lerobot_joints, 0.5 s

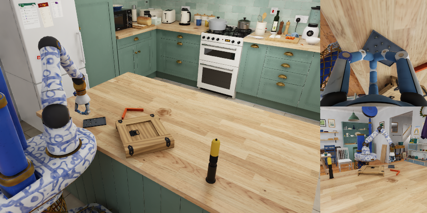R joints -55 40 -18 109 20 34 62, 399 293 71, 2 0 -100, 79 -61 1, 0, tips 0 -8 133, 7 3 132, -7 3 132. Torso joints 534. Base. Camera -383 -873 868, 71 51 -49, 59 -81 0
{"j1.pos": -54.9, "j2.pos": 40.0, "j3.pos": -17.6, "j4.pos": 108.5, "j5.pos": 19.9, "j6.pos": 33.6, "j7.pos": 62.3, "grip.pos": 0, "thumb_x.pos": 0.0, "thumb_y.pos": -7.9, "thumb_z.pos": 132.9, "index_x.pos": 7.3, "index_y.pos": 3.4, "index_z.pos": 132.1, "middle_x.pos": -7.4, "middle_y.pos": 3.2, "middle_z.pos": 132.2, "t1.pos": 533.9, "forward.pos": 0.0, "left.pos": 0.0, "turn_left.pos": 0.0}

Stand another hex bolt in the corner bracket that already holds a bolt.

{"j1.pos": -37.7, "j2.pos": 37.8, "j3.pos": -14.0, "j4.pos": 109.2, "j5.pos": 14.6, "j6.pos": 31.4, "j7.pos": 37.6, "grip.pos": 0, "thumb_x.pos": 0.0, "thumb_y.pos": -5.5, "thumb_z.pos": 131.1, "index_x.pos": 3.1, "index_y.pos": 0.7, "index_z.pos": 129.0, "middle_x.pos": -3.2, "middle_y.pos": 0.7, "middle_z.pos": 129.2, "t1.pos": 533.9, "forward.pos": 0.0, "left.pos": 0.0, "turn_left.pos": 0.0}
